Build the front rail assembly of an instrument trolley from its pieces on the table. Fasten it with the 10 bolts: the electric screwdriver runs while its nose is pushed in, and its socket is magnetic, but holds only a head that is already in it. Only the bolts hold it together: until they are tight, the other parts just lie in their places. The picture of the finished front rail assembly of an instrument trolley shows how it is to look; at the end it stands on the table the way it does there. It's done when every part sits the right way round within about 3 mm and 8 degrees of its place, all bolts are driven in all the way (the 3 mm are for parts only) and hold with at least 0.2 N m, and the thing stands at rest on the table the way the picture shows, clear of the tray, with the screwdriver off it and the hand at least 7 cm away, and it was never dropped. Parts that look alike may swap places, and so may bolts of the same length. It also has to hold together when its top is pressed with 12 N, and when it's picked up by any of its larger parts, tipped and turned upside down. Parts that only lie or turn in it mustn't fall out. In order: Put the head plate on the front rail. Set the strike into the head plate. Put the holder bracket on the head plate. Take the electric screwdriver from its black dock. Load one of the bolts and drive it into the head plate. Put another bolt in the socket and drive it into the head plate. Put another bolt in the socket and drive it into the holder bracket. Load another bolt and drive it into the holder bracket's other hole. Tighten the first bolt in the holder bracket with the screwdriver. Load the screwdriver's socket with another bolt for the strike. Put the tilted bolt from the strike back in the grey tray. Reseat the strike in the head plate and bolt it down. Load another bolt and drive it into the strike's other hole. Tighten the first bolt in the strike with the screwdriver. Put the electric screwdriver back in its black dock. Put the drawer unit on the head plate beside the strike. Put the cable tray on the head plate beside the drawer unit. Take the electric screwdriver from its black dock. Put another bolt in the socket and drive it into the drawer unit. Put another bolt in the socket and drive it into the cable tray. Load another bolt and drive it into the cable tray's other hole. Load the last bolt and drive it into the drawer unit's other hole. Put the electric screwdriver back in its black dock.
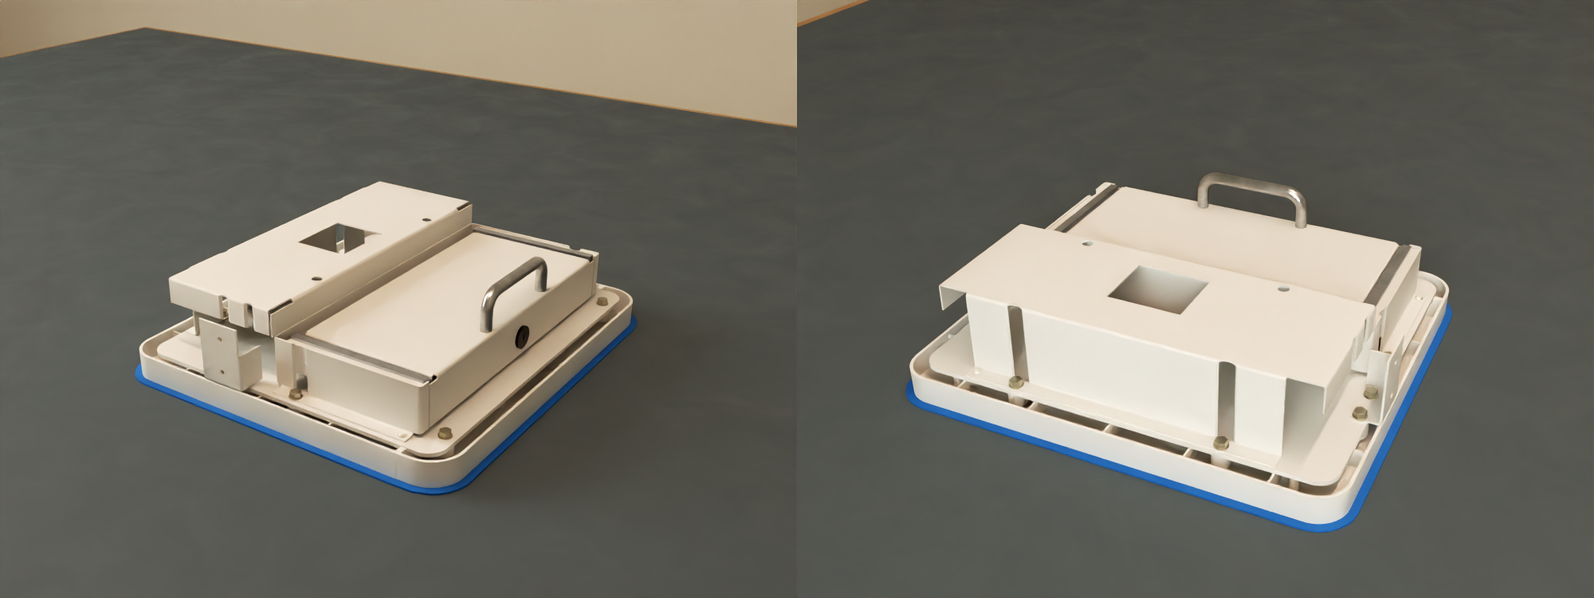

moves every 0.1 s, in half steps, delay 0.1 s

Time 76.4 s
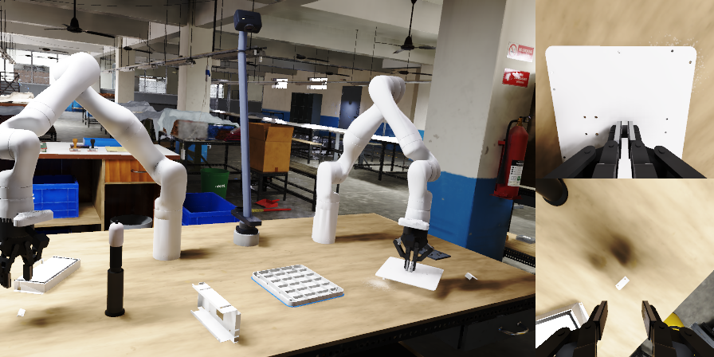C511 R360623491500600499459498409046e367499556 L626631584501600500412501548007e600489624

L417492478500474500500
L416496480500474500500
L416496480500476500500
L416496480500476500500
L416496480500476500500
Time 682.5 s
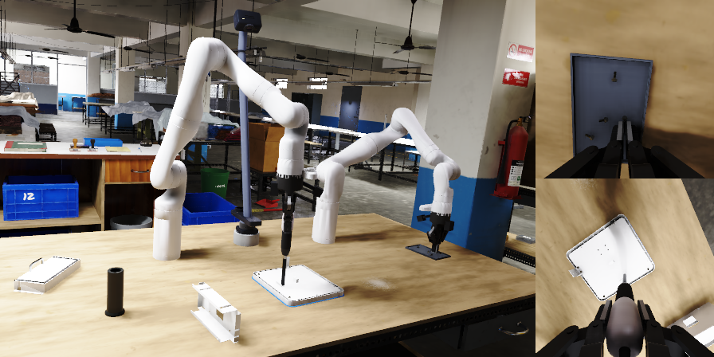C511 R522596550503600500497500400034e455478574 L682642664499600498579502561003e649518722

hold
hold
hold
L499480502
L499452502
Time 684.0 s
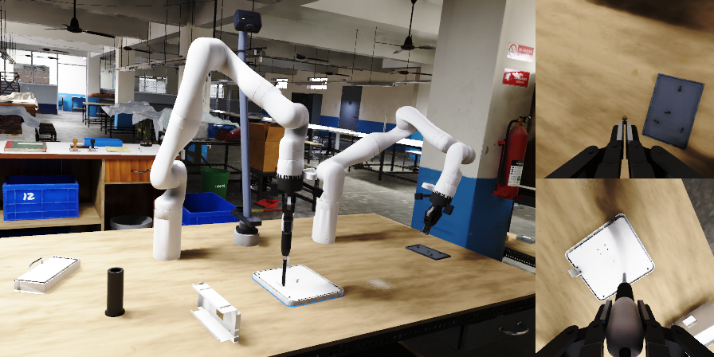C511 R522596550502600500497500400034e455478574 L660619645468595500563521575003e653517712

L415502433509482537500
L410504437511482536500
L411502440511482536500
L409502444513484537500
L408502447514484536500
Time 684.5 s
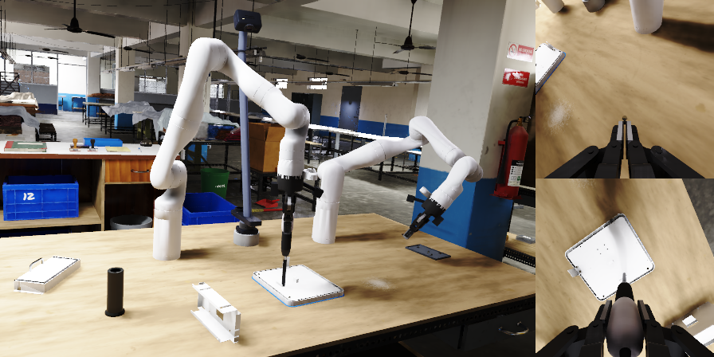C511 R521596550502600500497500400034e455478574 L637619628439580501541530586003e663527697

L405500448516486536500
L406500451516486536500
L407502453516486536500e523552447
L406502455516488536500
L403500456518490537500
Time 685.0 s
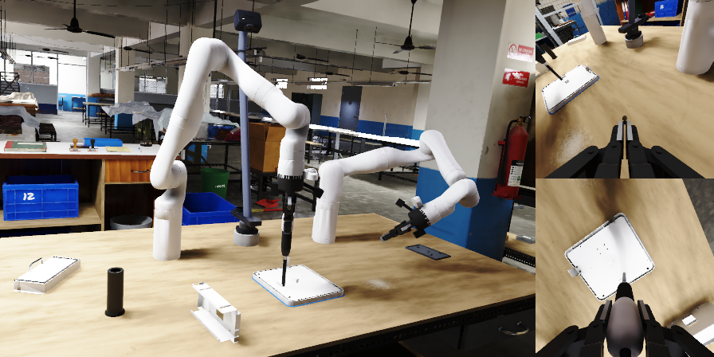C511 R522596550502600499497499400034e456478574 L611619615417555502520526595003e670539682

L402500460520490536500
L399502465520492536500
L400500468519492535500
L401500471519494535500
L412500476518494531500
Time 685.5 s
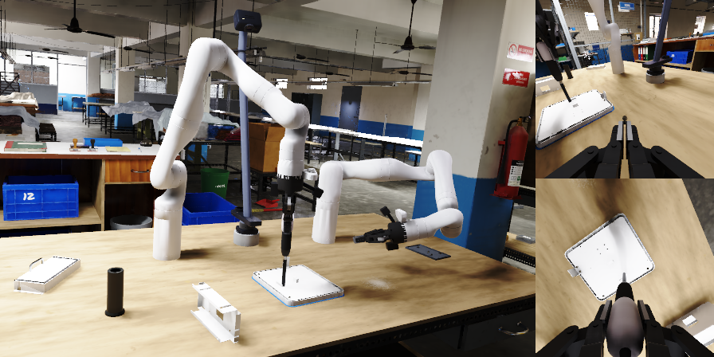C511 R521597550502600500497500400034e455478574 L584619604403525503506511599003e674559667

L425500480517496526500
L455500487508498515500
hold
L500500500500498500500
hold
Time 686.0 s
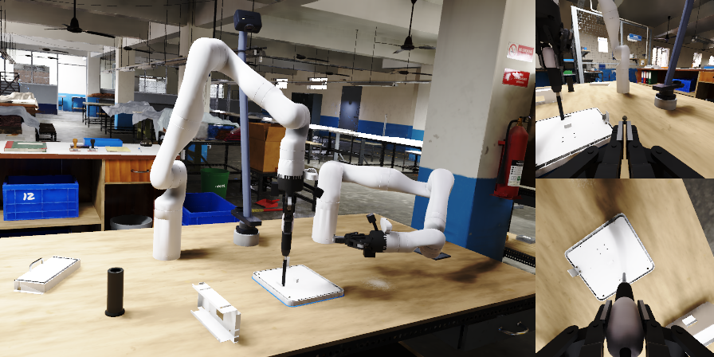C511 R521597550502600499497499400034e456478574 L568619600400505503503501600003e674574659

hold
hold
hold
hold
hold
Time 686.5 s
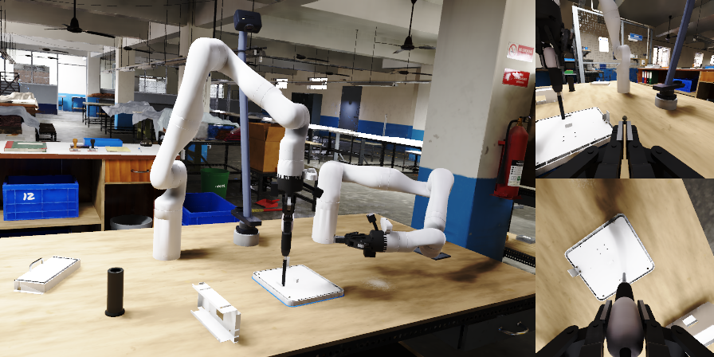C511 R521596550502600500497500400034e456478574 L569619600400506502502501600003e674573660

hold
hold
hold
hold
hold
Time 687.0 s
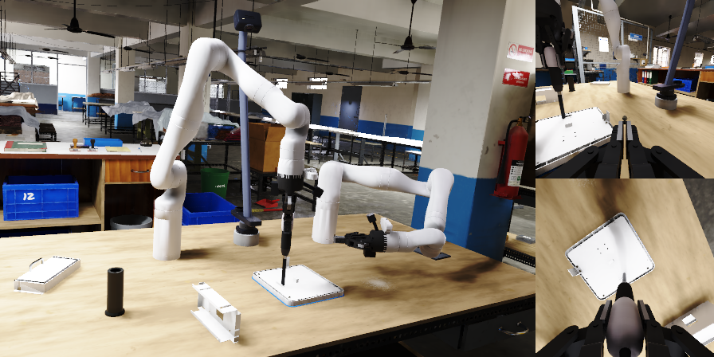C511 R521596550502600500497500400034e456478574 L569619600400506502502501600003e674573660

hold
hold
hold
hold
hold
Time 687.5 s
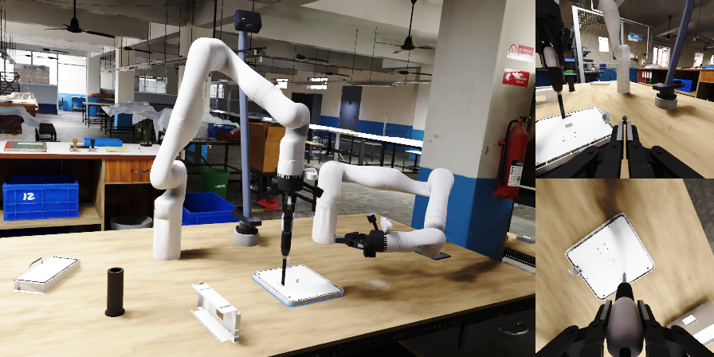C511 R521596550502600500497500400034e456478574 L569619600400506502502501600003e674573660

hold
hold
hold
hold
hold
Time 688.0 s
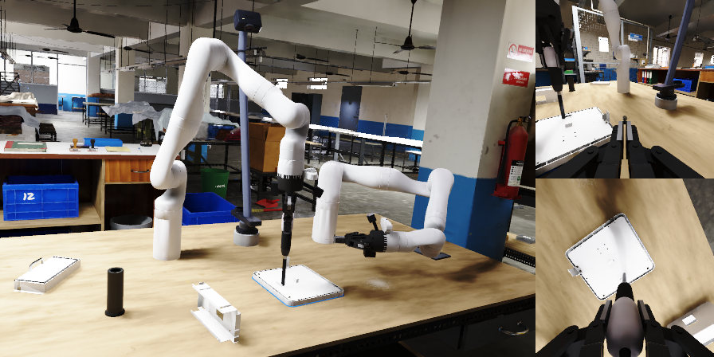C511 R521596550502600500497500400034e456478574 L569619600400506502502501600003e674573660

hold
hold
hold
hold
hold
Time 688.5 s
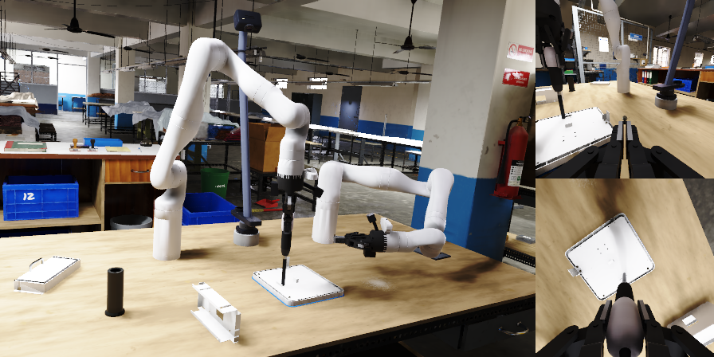C511 R521596550502600500497500400034e456478574 L569619600400506502502501600003e674573660

hold
hold
hold
hold
hold
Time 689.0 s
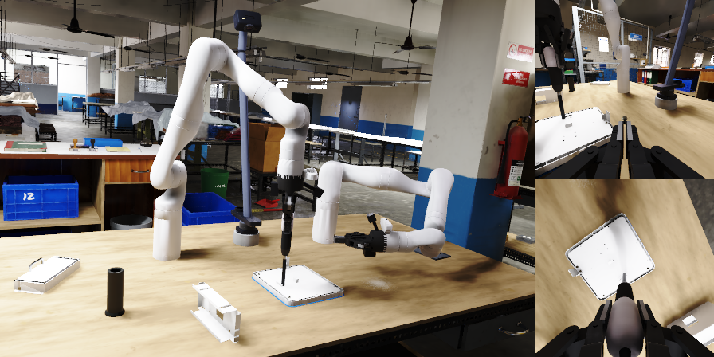C511 R521596550502600500497500400034e456478574 L569619600400506502502501600003e674573660

hold
hold
hold
hold
hold
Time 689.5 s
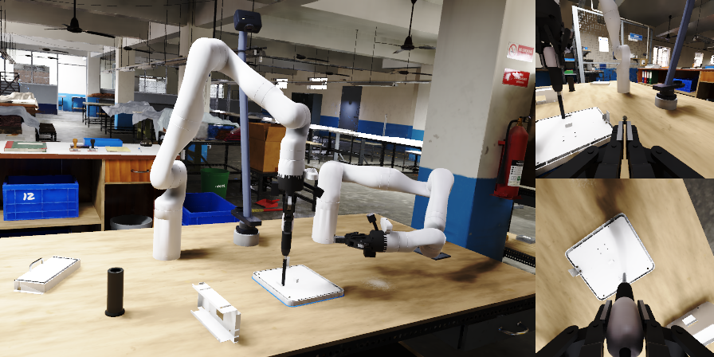C511 R521596550502600500497500400034e456478574 L569619600400506502502501600003e674573660

hold
hold
hold
hold
hold
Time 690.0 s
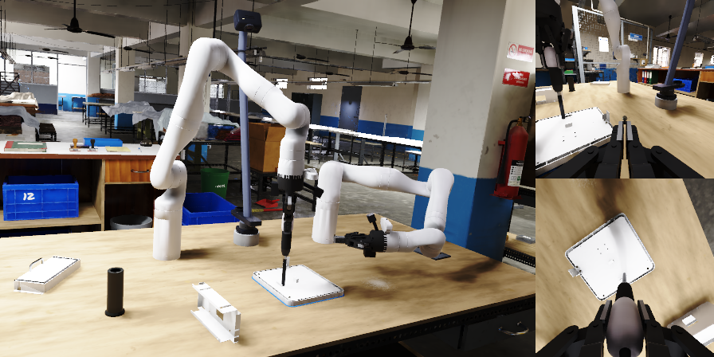C511 R521596550502600500497500400034e456478574 L569619600400506502502501600003e674573660

hold
hold
hold
hold
hold
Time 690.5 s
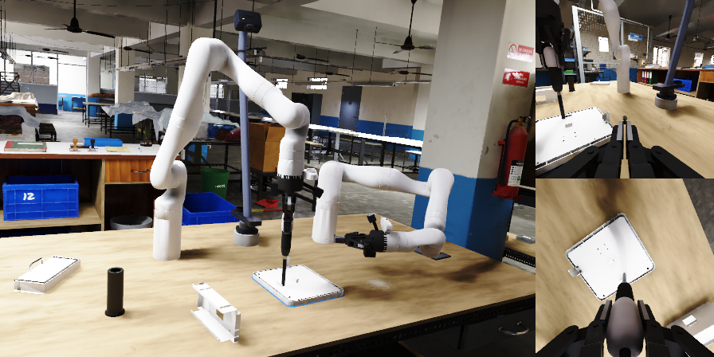C511 R521596550502600500497500400034e456478574 L569619600400506502502501600003e674573660

hold
hold
hold
hold
hold
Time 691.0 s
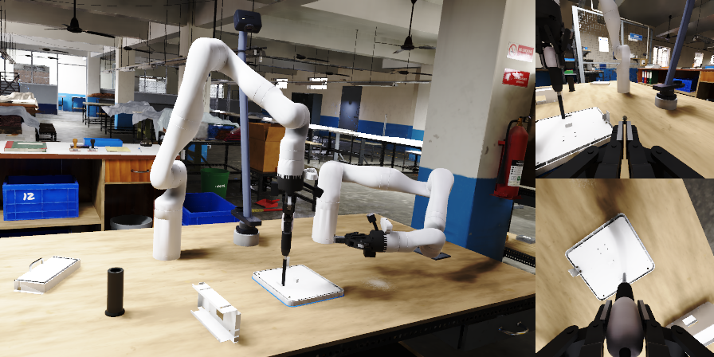C511 R521596550502600500497500400034e456478574 L569619600400506502502501600003e674573660

hold
hold
hold
hold
hold
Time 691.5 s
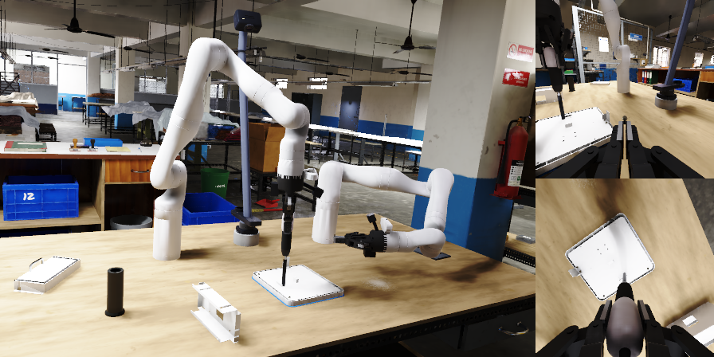C511 R521597550502600500497500400034e455478574 L569619600400506502502501600003e674573660

R500496500
R500478500
R499450502
R500418500
R504402500
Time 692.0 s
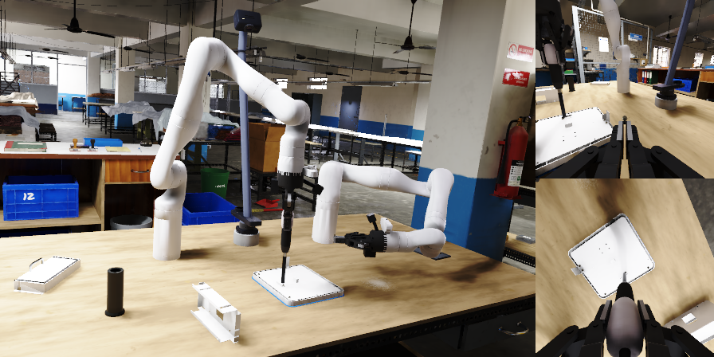C511 R521592550502600501497501400034e454477575 L569619600400506502502501600003e674573660

R508396506
R521408521
R544434547
R559462570
R569478579
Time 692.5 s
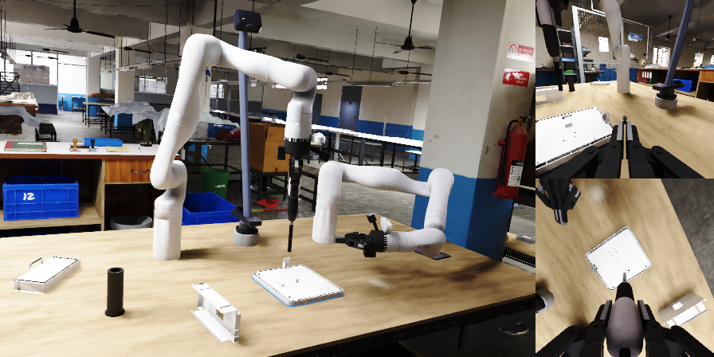C511 R526570555502600501497501400034e451475580 L569619600400506502502501600003e674573660

R569486579
R568490581
R568490581498500499500
R568490581
R568488581
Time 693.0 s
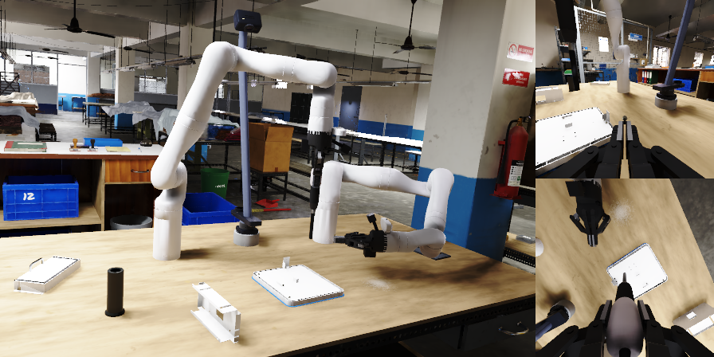C511 R544566576501600500497500400034e465479583 L569619600400506502502501600003e674573660

R569490579
R567492578
R565492577
R554500563
R531514537
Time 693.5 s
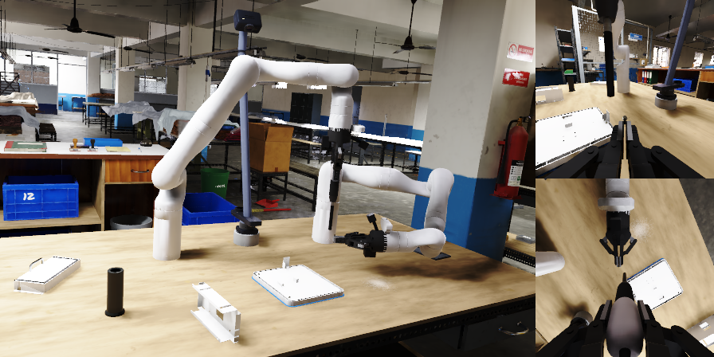C511 R562564598501600500497500400034e483487590 L569619600400506502503501600003e674573660

R514522513
R505512504
hold
hold
hold
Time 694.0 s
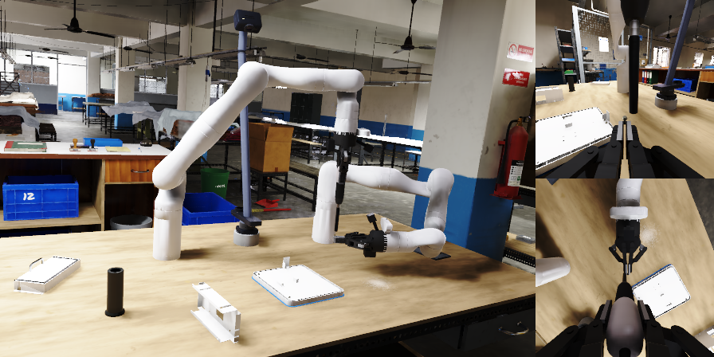C511 R567567603501600500497500400034e488490592 L569619600400506502502501600003e674573660

Le502520510
hold
hold
hold
L500500500
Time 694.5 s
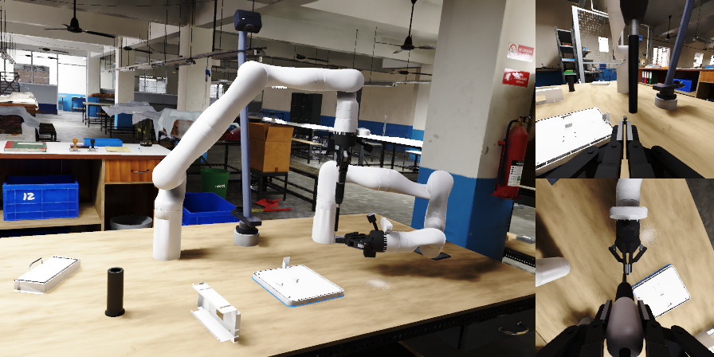C511 R567567603501600500497500400034e487490592 L569619600400506502503501600003e674576661

hold
hold
hold
hold
hold
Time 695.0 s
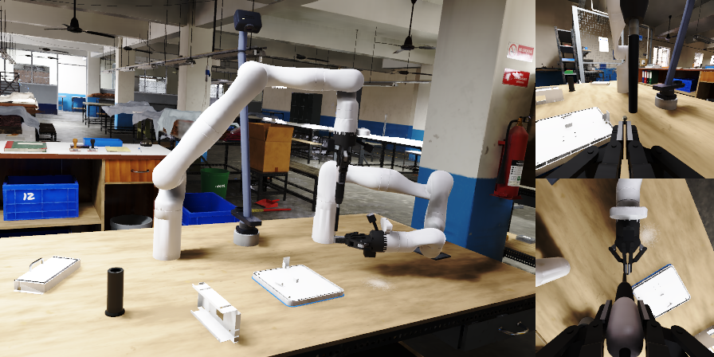C511 R567567603501600500497500400034e487490592 L569619600400506502502501600003e674576661

hold
hold
hold
hold
hold
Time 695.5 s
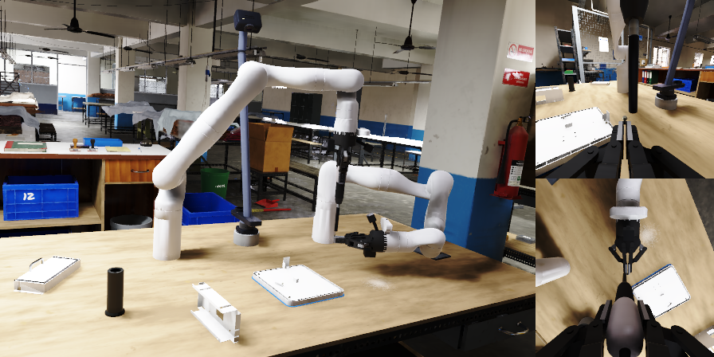C511 R567567603501600500497500400034e487490592 L569619600400506502502501600003e674576661

hold
hold
hold
hold
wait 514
R499500493
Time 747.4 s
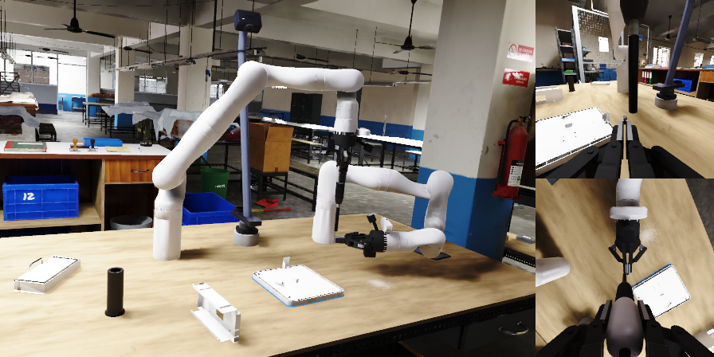C511 R567567603501600500497500400034e487490592 L569619600400506502502501600003e674576661

R494504480
R491508473503500499500
R494506484
R499506497
R501508503
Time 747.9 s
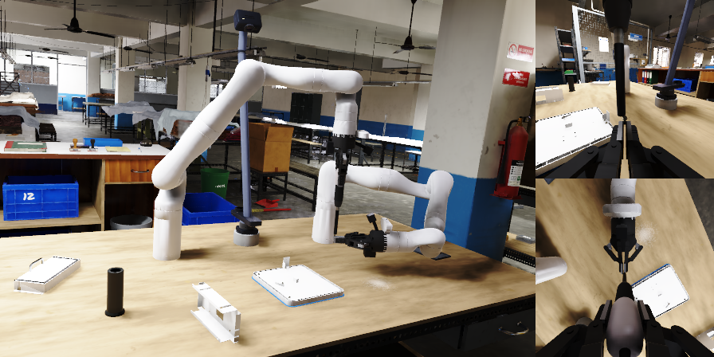C511 R565568599502600501497501400034e485489590 L569619600400506502502501600003e674576661

R500512500
R500510500
R500508500
hold
R500500500
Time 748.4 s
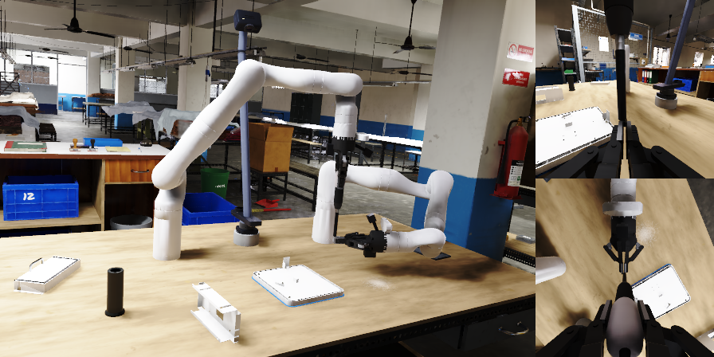C511 R565570599502600501497501400034e486489590 L569620600400506502502501600003e674576661

R500494500
R501488503
R503484508497500501500
R504484511496500503500
hold
hold
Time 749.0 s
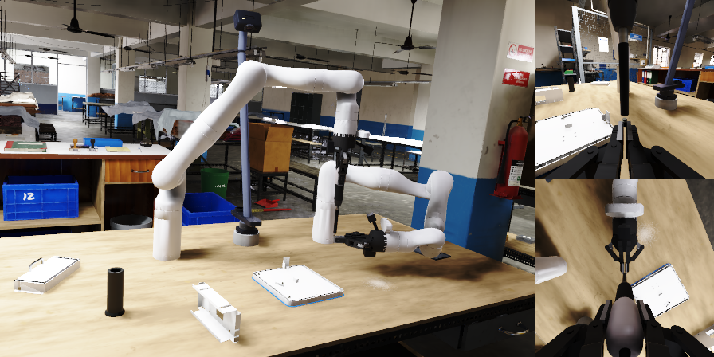C511 R566568601501600500497500400034e487490591 L569619600400506502502501600003e674576661

L500500500
R499496502
Le502510505
hold
hold
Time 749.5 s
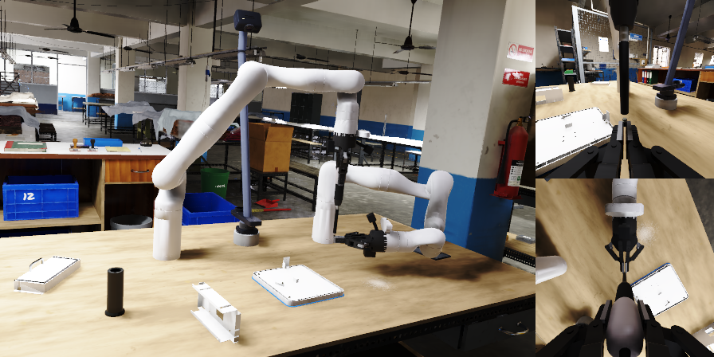C511 R566568600500600499497499400034e487490591 L569619600400506502502501600003e674577662

hold
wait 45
L500500500500500500490
R500502500
R500506500
R500506500
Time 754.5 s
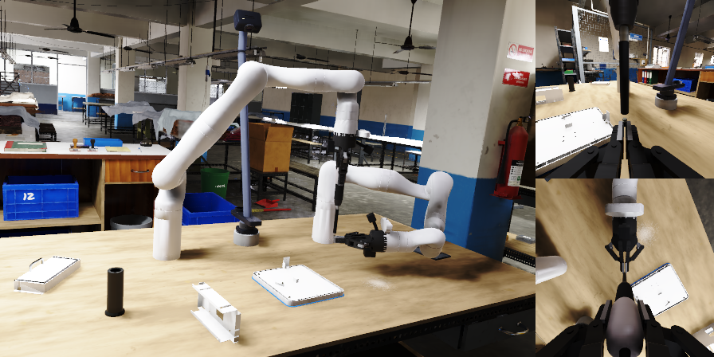C511 R566568600500600499497499400034e487490591 L569619600400506502502501600002e675577662

R500506500
R500510500
R500514500
R500516500 L500498500
R498520499
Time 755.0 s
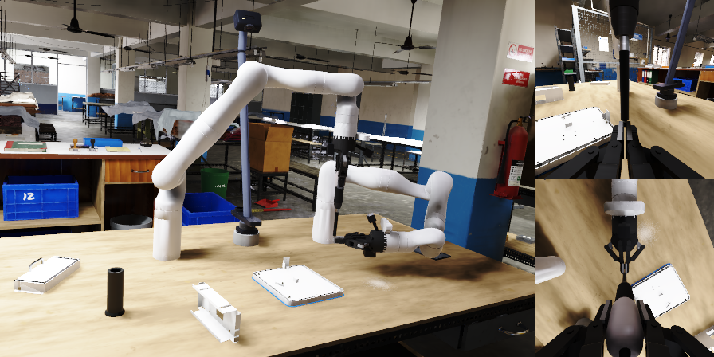C511 R566570601500600499497499400034e487490591 L569619600400506502502501600002e675577662

R500518500
hold
R500502500
R498490499
R498492499
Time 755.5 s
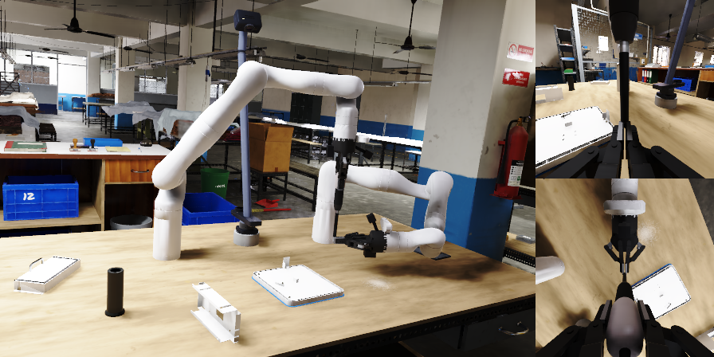C511 R566572601501600499497499400034e487490591 L569620600400507503503500600002e674577662

R500500500
hold
hold
Re499498511
hold
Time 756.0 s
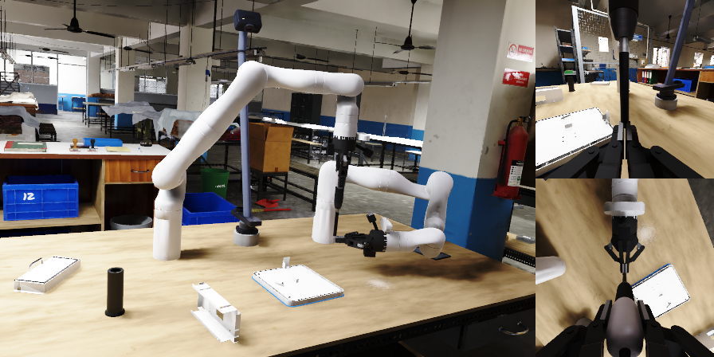C511 R566570600501600499497499400034e487490591 L568619600400506503503501600001e675577662

hold
hold
hold
hold
hold
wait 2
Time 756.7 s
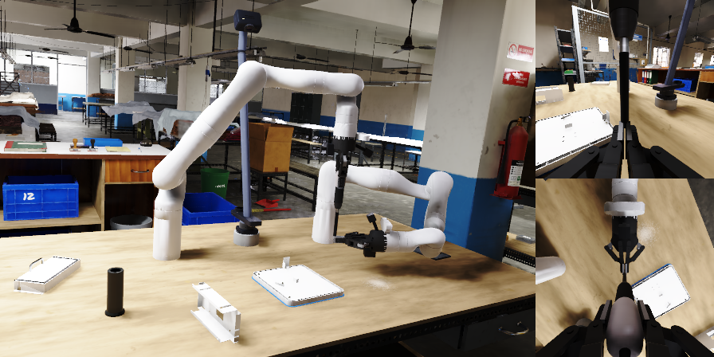C511 R566570600501600499497499400034e487490592 L568619600400506502503501600001e675577662

hold
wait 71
L500500500500500500514
L500500500500500500503
hold
R500494500
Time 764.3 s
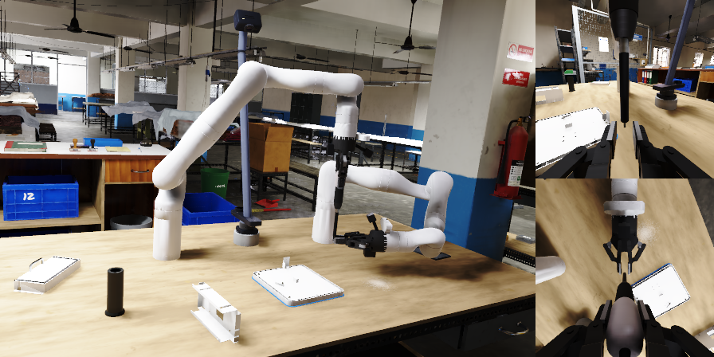C511 R566571600500600499497499400034e487490592 L569619600400506502502501600014e675577662

R498486499 L504500500
R495470497 L524498500
R486458493 L544498496503500499500
R458464476 L543498489512498493500
R431484458 L524500483522498486500
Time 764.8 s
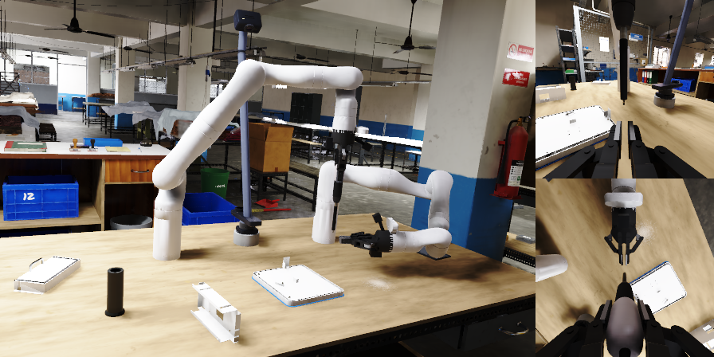C511 R563564599500600499497499400034e486489592 L575619600400507502502499600008e675576663

R417492451 L496502476532496480500
R413494454 L474504470539494474500
R412496452 L464504469542492471500
R411498449 L464506469542488471500
R411498449 L464506469542486471500
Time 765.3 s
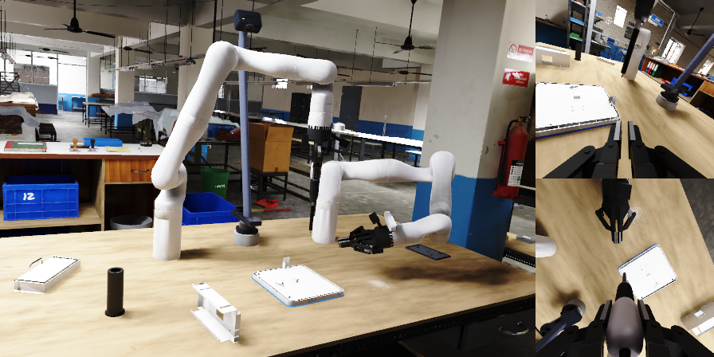C511 R541563587501600499497499400034e464477589 L571620593404527503493466594008e671556653

R410496451 L463504471541484471505
R411496449 L463502471538482472500
R410494451 L464504469538480472503
R412496452 L465506470537478473500
R412498452 L465504470535476472500
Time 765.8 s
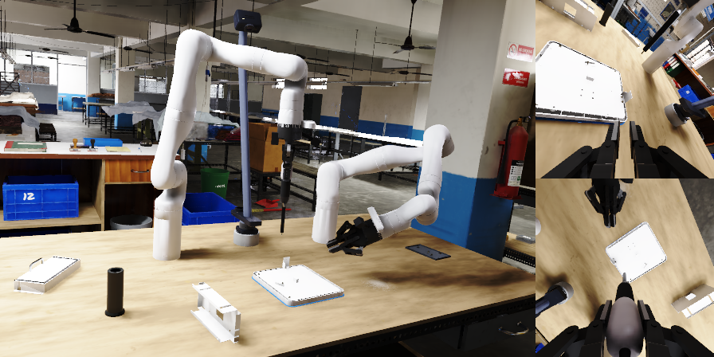C511 R517563573501600499497499400034e442471591 L561621585414551503467440573013e657532637

R413498450 L466504473533476473500
R413496450 L468502474528476474500
R415498451 L472504475527476475500
R412498452 L470502475526476477500
R412498452 L470504475525474476500
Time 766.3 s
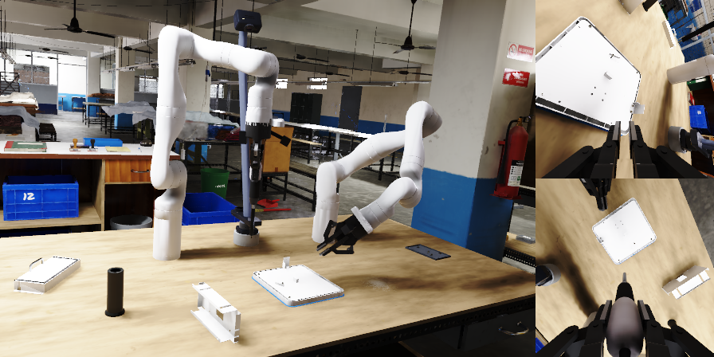C511 R493563560501600499497499400034e427469599 L552622578427569503439433543011e637512625

R412496452 L472502475522474477504
R412496452 L473502478519476478500
R414496452 L475502477519476478500
R425496458 L475504479518476480500
R440498467500502500500 L475504479516474481500
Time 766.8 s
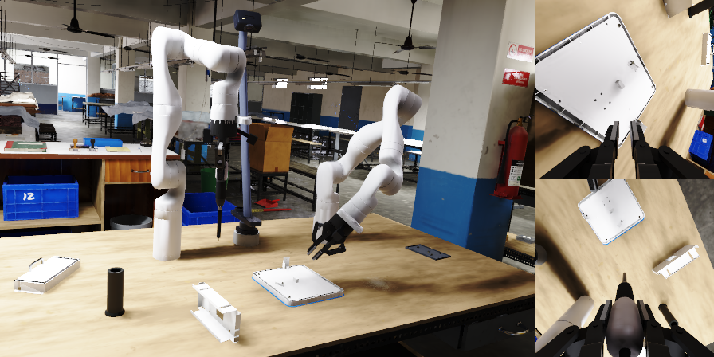C511 R470562548501600499497499400034e420469607 L545623572442581503420442514015e614500618

R467500482 L475502482516474481500
L476500480514476480500
R501498498 L479502479511476481503
L475502482511476481503
L478502481510476483503
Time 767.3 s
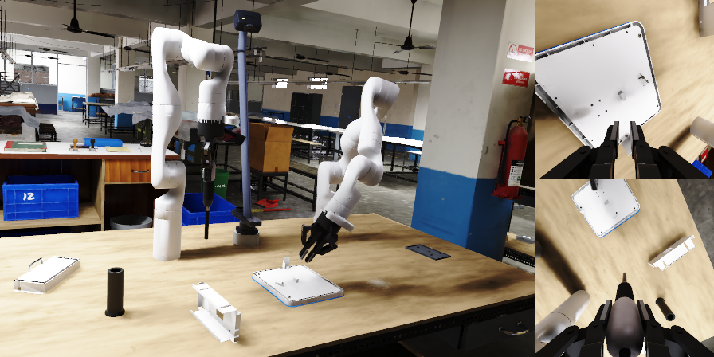C511 R464563544501600499496499400034e419469608 L539624567456590503411456486015e594494615

L478502481510476483503
L480502482509476482497
L475502482509476482500
L477502483509474482500
L479502483506474483500
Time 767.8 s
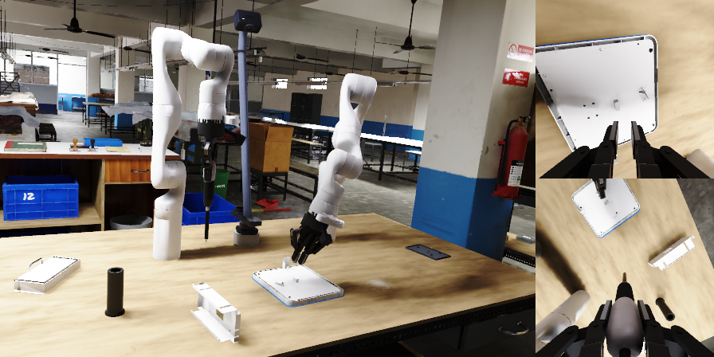C511 R464563544501600499496499400034e419469608 L533624562470595503411473462014e575492614

L479502483506476483500
L480502482506476483500
L479504483506474483500
L478502481503474484500
L476502480502474481504
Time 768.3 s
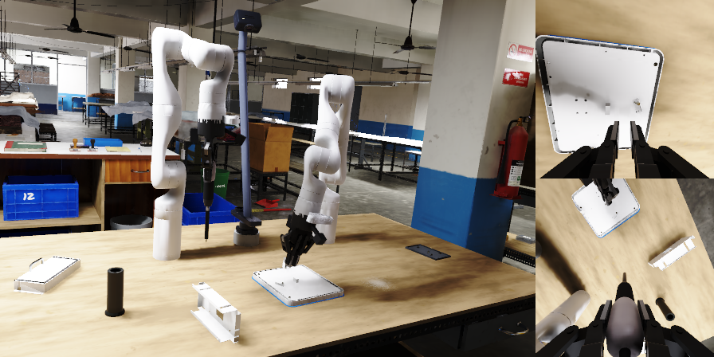C511 R464563544501600499496500400034e419469608 L527625558484599503420489441015e557493613

L476504480502472481500
L475504483501472483500
L480504482501474483497
L484522488502482487500
L492536494501490494500
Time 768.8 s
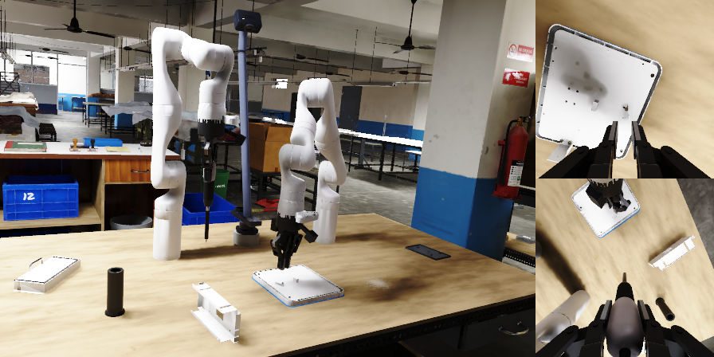C511 R464563544501600499496499400034e419469608 L521626552499600502437501423015e540498613

L499530497
L499508497498500499500
hold
hold
hold
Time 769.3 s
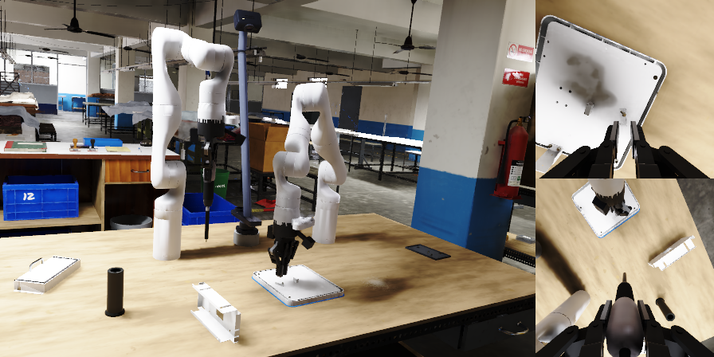C511 R464563544501600499496499400034e419469608 L520631552501600502439502421016e536502611

hold
hold
hold
hold
hold
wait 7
